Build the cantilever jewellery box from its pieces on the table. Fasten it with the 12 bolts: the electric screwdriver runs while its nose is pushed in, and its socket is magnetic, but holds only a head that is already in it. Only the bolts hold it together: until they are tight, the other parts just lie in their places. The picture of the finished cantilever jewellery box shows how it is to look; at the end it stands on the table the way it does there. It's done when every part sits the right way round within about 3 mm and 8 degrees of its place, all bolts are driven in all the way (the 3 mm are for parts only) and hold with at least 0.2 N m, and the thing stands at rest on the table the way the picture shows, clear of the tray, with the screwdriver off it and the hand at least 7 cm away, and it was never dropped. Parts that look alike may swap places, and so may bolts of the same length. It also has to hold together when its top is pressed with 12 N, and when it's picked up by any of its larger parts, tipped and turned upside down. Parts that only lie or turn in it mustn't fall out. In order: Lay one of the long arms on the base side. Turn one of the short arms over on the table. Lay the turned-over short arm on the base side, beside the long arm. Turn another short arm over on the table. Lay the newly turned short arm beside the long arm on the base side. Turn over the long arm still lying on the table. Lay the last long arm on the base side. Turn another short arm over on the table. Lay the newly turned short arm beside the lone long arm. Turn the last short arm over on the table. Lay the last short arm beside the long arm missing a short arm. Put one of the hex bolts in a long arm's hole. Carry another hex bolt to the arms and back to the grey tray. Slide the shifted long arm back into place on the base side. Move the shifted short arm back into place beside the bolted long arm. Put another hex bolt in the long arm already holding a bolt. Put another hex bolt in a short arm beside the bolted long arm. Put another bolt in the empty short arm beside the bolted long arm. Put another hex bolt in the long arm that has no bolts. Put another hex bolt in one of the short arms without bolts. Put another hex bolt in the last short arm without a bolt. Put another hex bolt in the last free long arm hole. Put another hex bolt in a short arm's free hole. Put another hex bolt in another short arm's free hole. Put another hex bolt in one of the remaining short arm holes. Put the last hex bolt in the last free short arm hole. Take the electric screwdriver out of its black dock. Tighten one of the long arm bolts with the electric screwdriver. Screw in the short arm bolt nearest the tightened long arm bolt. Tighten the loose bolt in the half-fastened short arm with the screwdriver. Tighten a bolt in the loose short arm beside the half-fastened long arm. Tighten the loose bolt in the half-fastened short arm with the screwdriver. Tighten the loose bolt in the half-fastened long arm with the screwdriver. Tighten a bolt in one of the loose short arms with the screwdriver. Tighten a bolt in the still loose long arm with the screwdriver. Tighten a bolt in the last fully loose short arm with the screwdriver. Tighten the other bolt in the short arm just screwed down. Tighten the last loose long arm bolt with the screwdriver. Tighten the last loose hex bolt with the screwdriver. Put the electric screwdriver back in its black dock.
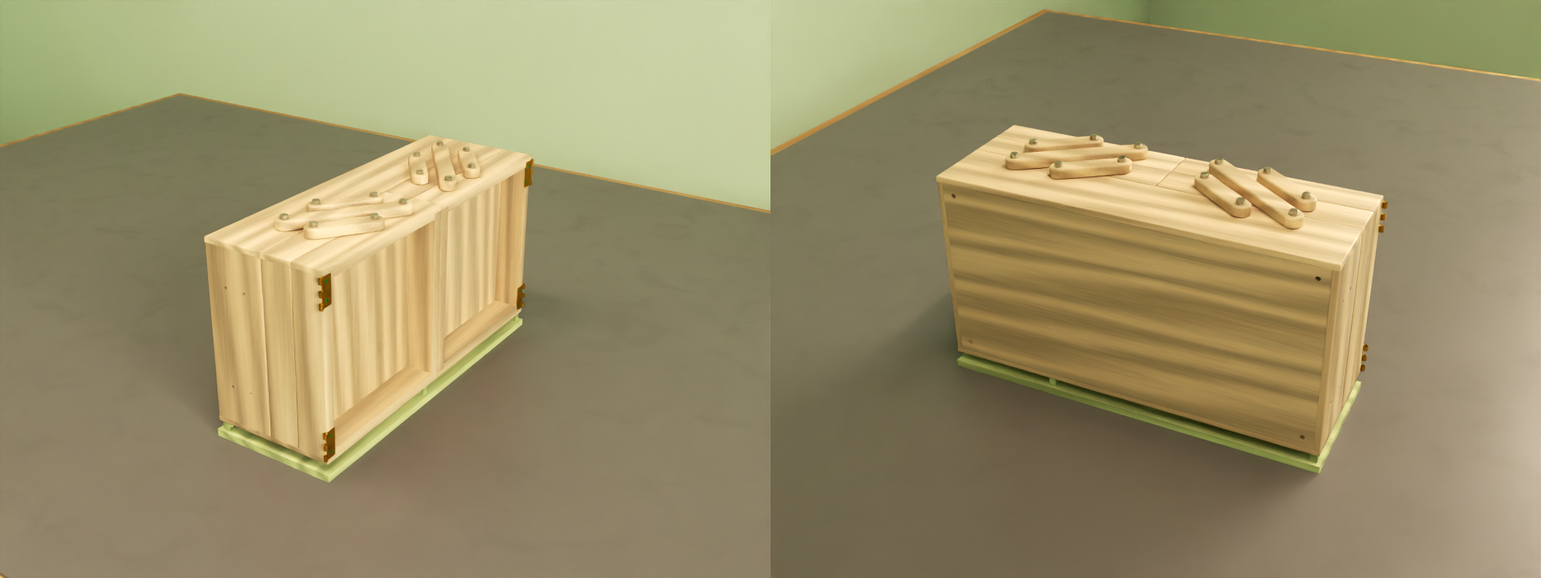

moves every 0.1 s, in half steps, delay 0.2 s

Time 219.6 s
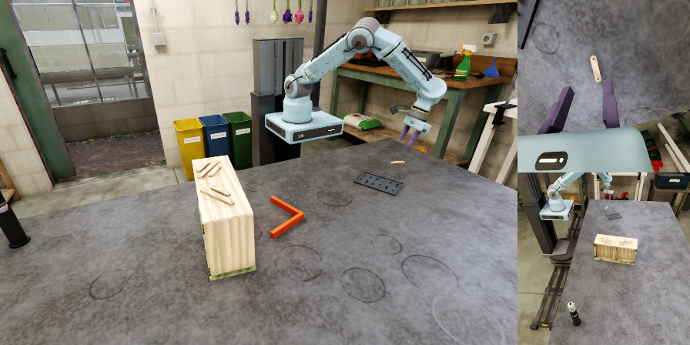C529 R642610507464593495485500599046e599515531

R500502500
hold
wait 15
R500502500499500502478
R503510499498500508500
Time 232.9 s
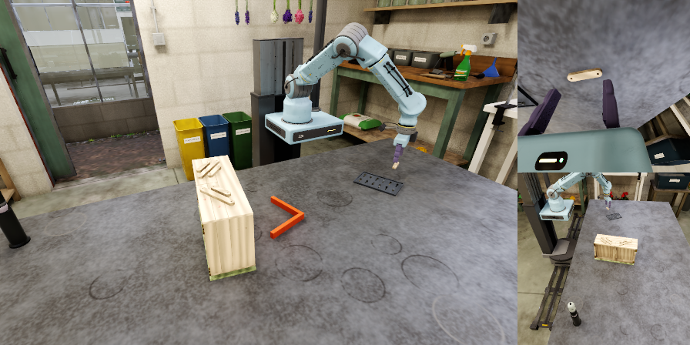C529 R642626502500600500560500580068e584520519

R500520500
R500514500
R500510500
hold
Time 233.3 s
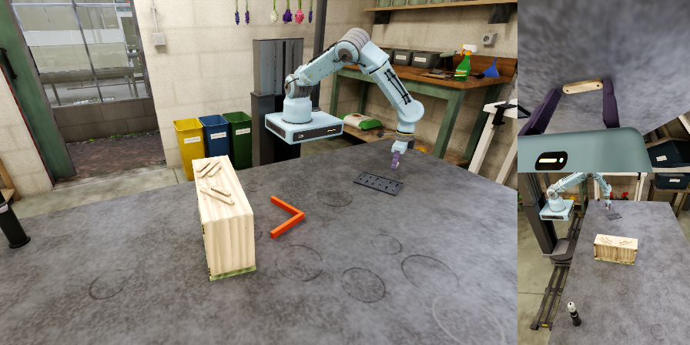C529 R642632502500600500560500580068e585523518

hold
R499498497500500500494
hold
R500500500
hold
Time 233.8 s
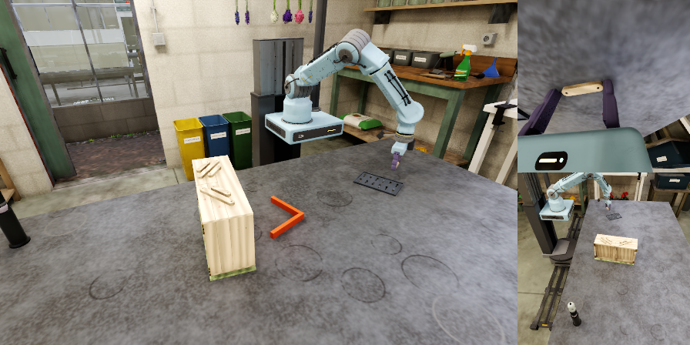C529 R641632502500600500560500580061e585524518

R500500500500500500496
R500500500
hold
hold
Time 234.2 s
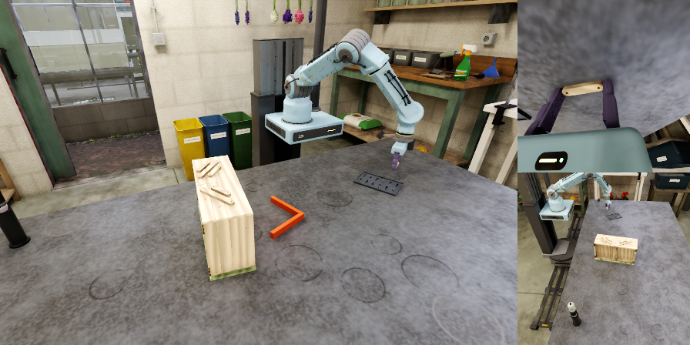C529 R642632502500600500560500580060e585524518

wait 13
R500494500
R500480500
R500462500
R498446499e479470510
R498444499
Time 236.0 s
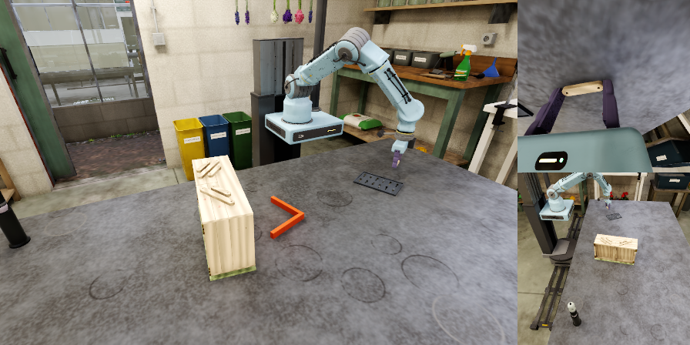C529 R642628502500600500560500580060e584521519

R498458499
R501474503
R502482501
R500490500
